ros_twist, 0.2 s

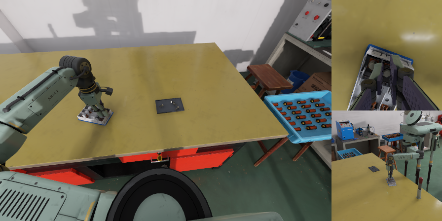R 661 251 48, 0 0 -100, -100 -2 0, 9. Base. Camera 232 -8 544, 63 -7 -77, -11 -99 0

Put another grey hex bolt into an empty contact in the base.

twist: {linear: {x: 0.000, y: 0.000, z: -0.002}, angular: {x: 0.00, y: 0.00, z: 0.00}}
gripper: {position: 0.007}
cmd_vel: {linear: {x: 0.000, y: 0.000}, angular: {z: 0.00}}
